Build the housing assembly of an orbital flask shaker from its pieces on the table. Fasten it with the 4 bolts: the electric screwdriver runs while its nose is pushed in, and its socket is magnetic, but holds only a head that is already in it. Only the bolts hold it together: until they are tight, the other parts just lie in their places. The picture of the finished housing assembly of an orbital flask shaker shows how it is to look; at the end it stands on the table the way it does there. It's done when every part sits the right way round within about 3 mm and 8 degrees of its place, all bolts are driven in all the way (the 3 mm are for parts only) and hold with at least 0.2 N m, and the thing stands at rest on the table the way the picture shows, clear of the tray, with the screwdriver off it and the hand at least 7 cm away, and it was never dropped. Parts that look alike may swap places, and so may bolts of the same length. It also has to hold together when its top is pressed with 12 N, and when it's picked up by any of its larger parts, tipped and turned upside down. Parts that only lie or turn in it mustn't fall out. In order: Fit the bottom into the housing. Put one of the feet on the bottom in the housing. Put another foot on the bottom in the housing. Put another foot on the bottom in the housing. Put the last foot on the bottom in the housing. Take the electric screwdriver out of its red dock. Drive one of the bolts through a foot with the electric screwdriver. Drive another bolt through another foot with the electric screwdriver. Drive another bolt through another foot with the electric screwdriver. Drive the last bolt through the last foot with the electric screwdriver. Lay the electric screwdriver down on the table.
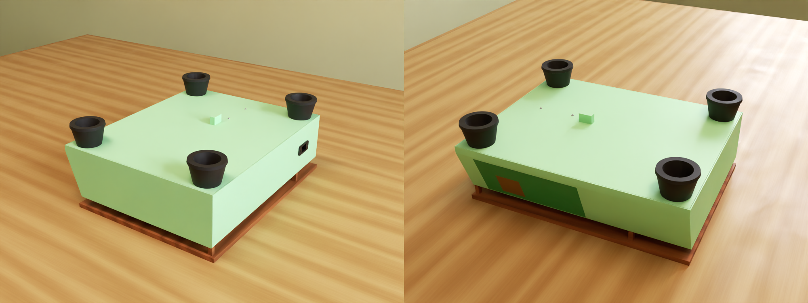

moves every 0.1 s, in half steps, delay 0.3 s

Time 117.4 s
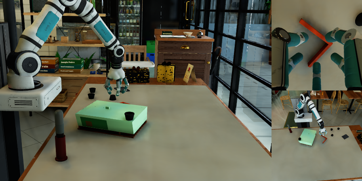C515 R472613666497597522585491552062t500461646i537488647m523532646r477531647l463488646e419484598

R482518590508518502500
R481516593508516502500
R482516583507514503500
R486518564506512501500
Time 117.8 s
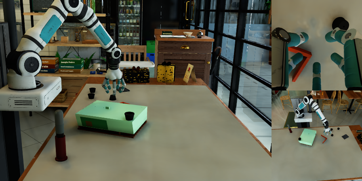C515 R467617686499596527592491539062t500461646i537488647m523532646r477531647l463488646e419491609

R490514537504508500500
R494506513
hold
hold
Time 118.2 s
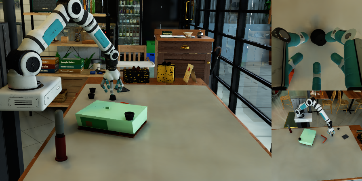C515 R464622701500595530595491530062t500461646i537488647m523532646r477531647l463488646e419498617

hold
hold
hold
hold
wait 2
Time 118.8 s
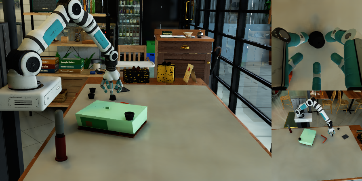C515 R464622702500595530595490530062t500461646i537488647m523532646r477531647l463488646e419498617

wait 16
R501506502t500503500i497501500m499498500r502497500l502501500
R504524509t500505500i495502500m498497500r503496500l504501500
R503536512
R500534512t500501500i498501500m500499500r501499500l501500500
R499530510t500504499i494502498m497495499r504495498l506502499
R499526510t500507498i490503496m494491497r507491496l510503497
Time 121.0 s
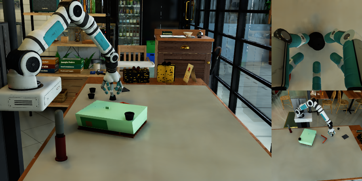C515 R465627703500595530595491530055t500465646i534489647m521530646r479528647l466489646e421502619

R498520508t500509497i488504496m492490496r508489496l512504496
R498510504t500497501i504499501m501502501r497503501l497499501
R500500500i508497503r495507503l493498503
Ri509497503r494508503l491497503
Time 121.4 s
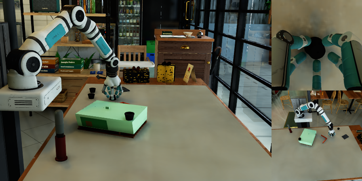C515 R465633706500595530595491530036t500473644i525492644m515521643r486520643l475492644e422506623

Ri504499501l496499501
Rt500501500i499500500m500500501r500500501l501500500
Rt500505500i495501500m498497501r503496500l505502500
Rt500508500i492502500m496494500r505493500l509503500
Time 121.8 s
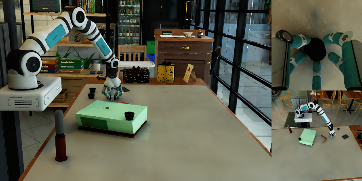C515 R465634706500595530595490530052t500466646i533490646m520527646r480528647l468490647e422507623

Rt500510500i490503500m494492500r507491500l511503500
Rt500505500i495502500m497495500r503496500l505501500
Rt500502498i496502497m497496497r503496497l505501497
Rt500505497i492503495m494492495r505493495l509503495
Rt500506497i491503495m494492495r505493495l510503495
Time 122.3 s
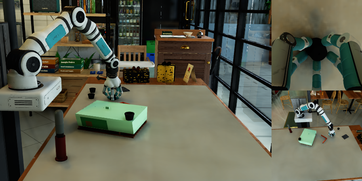C515 R465634706500595530595490530036t500474647i526491647m516522647r485521647l475492647e422507623

Rt500507497i490503496m494492496r505493496l510504495
Rm494491496l511504495
hold
hold
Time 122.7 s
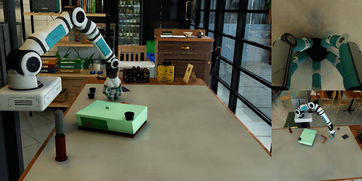C515 R465634706500595530595490530034t500475646i525492646m515521646r485520646l476492646e422507623

hold
Rl511503495
hold
Rm495491495
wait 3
R499492498499498498500
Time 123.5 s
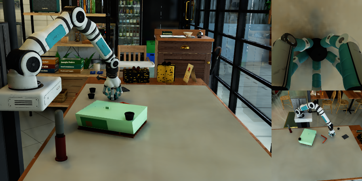C515 R465634706500595530595490530034t500475646i525492646m515520646r485519646l476492646e422507623

R502476499493490493500
R505460497486478485500
R508458495475466476500
R513462494468456468500
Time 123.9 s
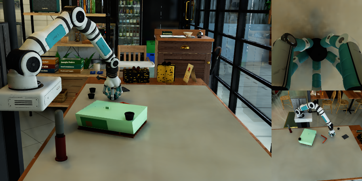C515 R466632706501596528594489533034t500475646i524492646m515520646r485519646l476492646e421506623

R513470494463452464500
R512478492462450463500i491503496
R512482492462448463500r505494497
R512484492461450461500
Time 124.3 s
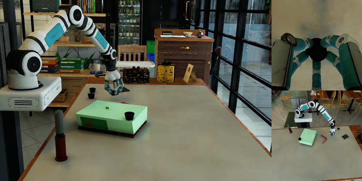C515 R469624704517598509575481563034t500475646i524492646m515520645r485519646l476492646e417505625

R512488492461450461500
R512494492462448463500
R513500491463448462500
R512504490463450462500
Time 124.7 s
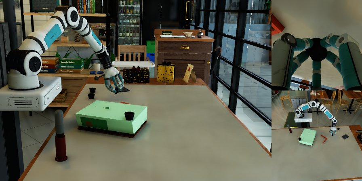C515 R473621703544590494539487591034t500475646i524491646m515520645r486519646l476492646e411507629

R514508489462450463500
R512516490465452463500
R509530492472460471500m495492496
R506536494480472480500
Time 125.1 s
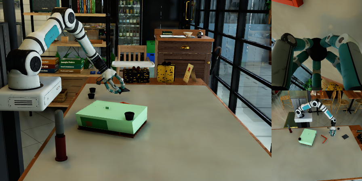C515 R477621701570572494500508600034t500475646i524491646m515520645r486519646l476492646e407509632

R502536496491486489500
R500530496498496497500
R498516497r504495497
hold
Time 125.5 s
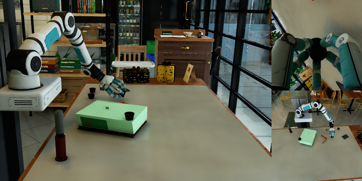C515 R479628701581559500482525595033t500475646i524491646m515520645r486519646l476492646e406515636

hold
Rl511502495
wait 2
R499502498m496491496
R499504498
R498506497
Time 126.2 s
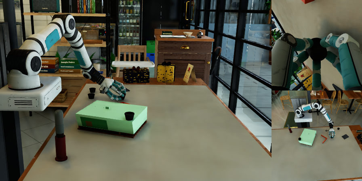C515 R479630701581559500482525595033t500475646i524491646m515520645r486519646l477492646e406516636

R498504497
R498504497
R499506498
R501508497i491503496
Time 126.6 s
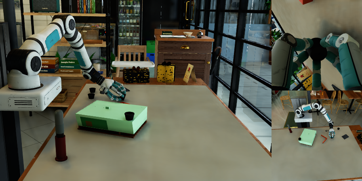C515 R479631700581559500482525595033t500475646i524491646m515520645r486519645l477492646e406517637

R499498498t500507496m496492496l511503494
Rt500508496m497493497r504496498
hold
hold
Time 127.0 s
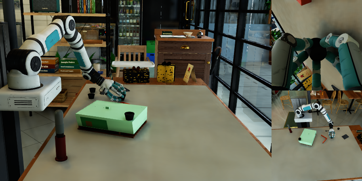C515 R479632700581558500482525595033t500475646i524491645m515520645r485519645l476491646e406517637

Rm496492496r504495497
R501498497
hold
Rt500506498i493502497m497493497r503496498l509502496
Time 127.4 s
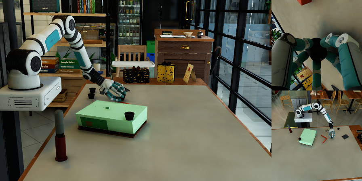C515 R479631701581559500482525595033t500475645i524491645m515520645r486519646l476492646e406517637

Rt500502499i497501499m499497499r501498499l503501499
Rt500499500i501500500m500501500r500501500l499500500
hold
Rt500499500i501500500m501501500r500501500l499500500
Rr499501500
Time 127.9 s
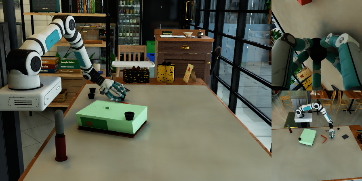C515 R479631700581559500482525595034t500475646i524491646m515520646r485520646l476492646e406517637

Rt500497500i503499500m502502500r498502500l498499500
Ri503499500m502502500r498503500l497499500
hold
Rm502502500
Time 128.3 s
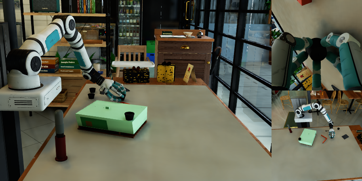C515 R479631700581559500482525595038t500473646i526491646m516522646r484521646l474492646e407517637

hold
R501496497t500496500i506498501m505506501r497504500l496498500
R503494498t500498500i505499501m504505501r498502500l498499500
R504492500t500495501i508498501m506508502r497505501l495498501
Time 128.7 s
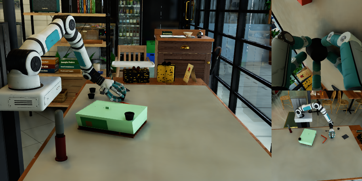C515 R479631700581559500482525595042t500471646i527490645m517523645r483523646l472491646e407517637

R504492500t500497501r498503501l497500501
R501490497t500494500i505499500m506508501r497505500l495499500
R498492497t500492500i505499500m507510500r496506500l493498500
R492494498t500491500i507498500m505507500r494508500l491497500
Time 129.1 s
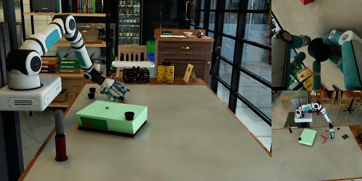C515 R480630700581559500481525595052t500467646i534489646m521528646r480527646l468489646e407517636

R484494498t500499500i501500500m499499500r499502500l498499500
R483498499t500499500i501500500m500499500r499501500l498499500
R484500498t500501500i499500500m500499500r501499500l502500500
R489504498499500513500t500502500i497501500m498497500r502498500l502501500
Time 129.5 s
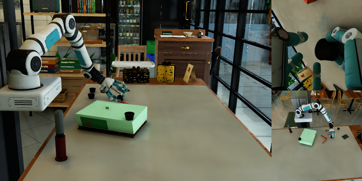C515 R479629700581559500482525595070t500458646i541487647m526536646r475534647l460487647e406515636

R492508498500500529500i497501499m498498499l503501499
R499506498502500532500t500505499i492503498m496494498r504494498l508503498
R501500497501500531500t500506498i492503498m496493498r505492497l509503497
R499498498500500529500t500508498i490503497m495491498r506491497l511504497
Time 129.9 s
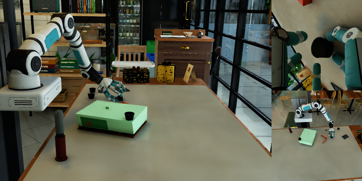C515 R476631700575567500479524595064t500460646i537488646m522533646r477532646l462488647e406513635

R499498498501500528500t500505499i495502499m497495499r504495499l506502499
R500498500502500525500t500505499i494502499m497495499r504495499l506502499
R499498498501500523500t500496502i506498503m503505503r496505503l493498503
R494500499499500520500m504505503
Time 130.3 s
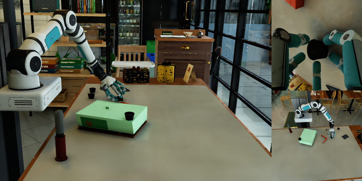C515 R476632700560580500475519595047t500467645i529491644m518525644r482525644l472491644e410510632

R493498500501500516500
R487498499502500511500
R483496499502500506500
R480498499499500503500
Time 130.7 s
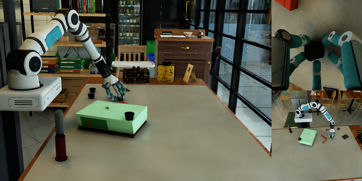C515 R475632700546589499472515595053t500465646i532490646m520528646r480527646l468490646e413510630

R482498497
R483496496499500503500
R483494496
R484494498500500504500
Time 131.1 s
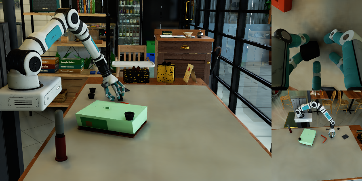C515 R471632700543591500472514595055t500464646i534489646m521529647r479529647l466489646e412509630

R483496499500500504500
R484494498500500507500
R486490497499500513500t500498500i502499500m501502500r499502500l498499500
R493480497501500523500t500497500i504499500m502503500r498503500l497499500
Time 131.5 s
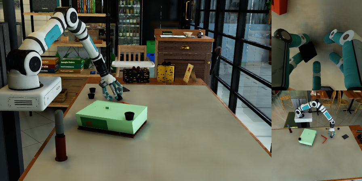C515 R467632700540592500471513595055t500464646i534489646m521529647r479529647l466489646e411507629

R502472496502500532500i503499500
R518472498501500535500
R531480499499500536500
R531488499501500531500
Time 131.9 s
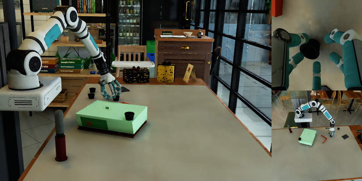C515 R465629700528596500470509595060t500462646i536488646m522531647r478531647l464489646e413506627

R523492499502500522500
R513494499501500513500
hold
hold
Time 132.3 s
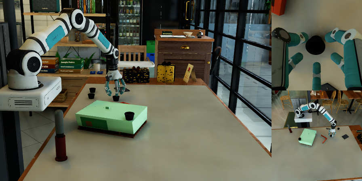C515 R470626700504600499469502595062t500461646i537488647m523532647r477532647l463488647e422511626

hold
hold
hold
hold
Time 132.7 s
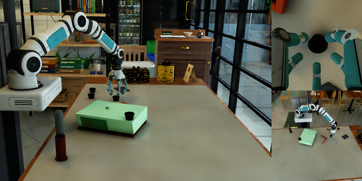C515 R471625700500600500469500595062t500461646i537488647m523532647r477532647l463488647e423512626

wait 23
R497506499
R496522500
R494536502
R496536500
R497528499
hold
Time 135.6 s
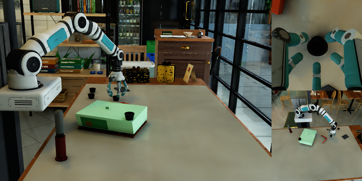C515 R471630701500600500469500595062t500461646i537488647m523532647r477532647l463488647e423515627

hold
R498498497t500501500i499500500m499499500r501499500l501500500
Rt500504500i496502500m497496500r503496500l505501500
Rt500508500i492503500m495493500r505493500l508502500
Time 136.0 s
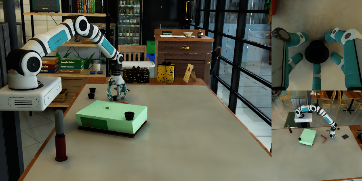C515 R471634701500600500469500595062t500461646i537488647m523532647r477532647l463488647e424517628

Rt500510500i490503500m494491500r506492500l510503500
Rt500511500i489503500m493491500r507491500l511504500
Rt500502500i496501499m498497499r502497499l504501499
Rt500506498i491503496m494492496r506492496l509503496
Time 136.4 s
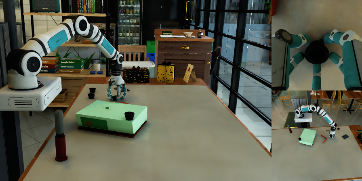C515 R471634701500600500469500595047t500469646i530490647m519526647r481526647l470490647e424517628

Rt500510495i485505493m491487492r509488493l514505493
Rt500513494i483506492m489485492r510486492l516506492
Ri484505492m490486492
Rt500511495
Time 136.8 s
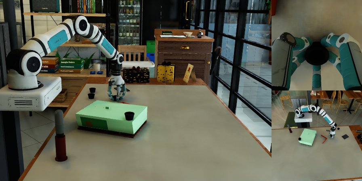C515 R471634701500600500469500595036t500474646i525492646m515521646r485521645l476492646e424517628

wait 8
Rm491486493
hold
hold
Rm491486492
hold
hold
Rl515505492
R498496497
R504482481r509488493
R515466460
R524454434l515505493
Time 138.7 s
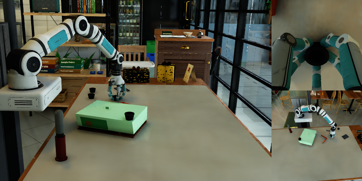C515 R471634701500600500469500595035t500474646i524492646m515520646r485520645l476492645e424517628

R528452413
R530456407
R531460404
R533462403
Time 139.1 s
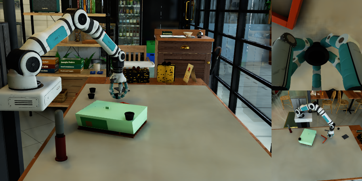C515 R476626687500600500469500595035t500474646i524492646m515520646r485520645l476492645e425505620

R536462401
R536462401
R537462402
R534464405
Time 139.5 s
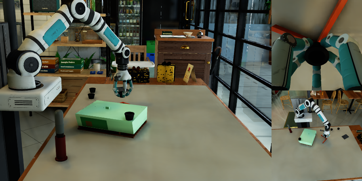C515 R484618666500600500469500595035t500474646i524492646m515520646r485520645l476492645e426495607

R532466406
R535466406
R538466407499500498500
R538466404
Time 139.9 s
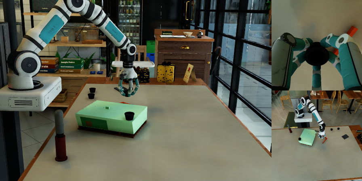C515 R492610645500600500469500595035t500474646i524492645m515520646r485520645l476492645e427487595

R537464402t500511494
R536468401
R538474400
R530484414t500511495i485504493l515504493
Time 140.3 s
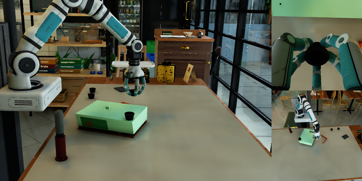C515 R501603624500600500469500595035t500475646i524492645m515520646r485520645l476492645e426483585

R523494435
R512498464
hold
hold
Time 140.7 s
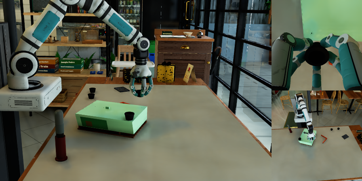C515 R509600606500600500469500595035t500474645i524492645m515520646r485520645l476492645e428481577

R497498499
hold
hold
hold
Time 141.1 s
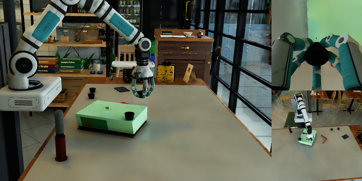C515 R509600605500600500469500595035t500474645i524492645m515520646r485520645l476492645e428482577

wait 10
Rm492486492
R499508498
R501524497
R501534497i485505493
R502536499r508488494
R500534500
R497528499
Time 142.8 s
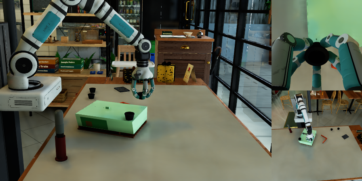C515 R510605605500600500469500595035t500474645i524491645m515520646r485520645l476492645e430483578

R497522499m491487492
R499516498l515504493
R499510498
hold
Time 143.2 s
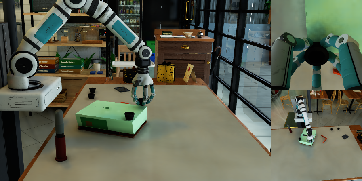C515 R510611605500600500469500595035t500474645i524492645m515520646r485520646l476492645e434486579

hold
hold
hold
hold
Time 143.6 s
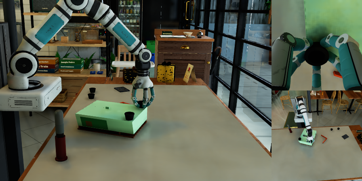C515 R510613605500600500469500595037t500473646i525491646m516521646r485521646l475491646e434487579

Rt500507497i491503496m495492496r505493496l509503496
Rt500501499i498501499m499499499r501499499l502500499
Rt500499500i501500500m500501500r500501500l499500500
hold
Rt500499500m501500500r499500500
Ri501500500m501500500r499500500l499500500
Rt500496500i504499500m502503500r498503500l496499500
Rt500492500i509497500m505507500r495508500l491497500
Rt500491500i510497500m506509500r494509500l490497500
Rt500493501i507498501l492498501
Rr497504501
Rm501502501
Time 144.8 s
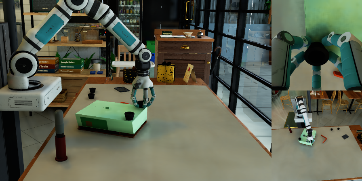C515 R510613605500600500469500595050t500466646i531490646m519526646r481526646l469489646e434487579

R496490498i501500500
R496466498
R496448498
R496442498
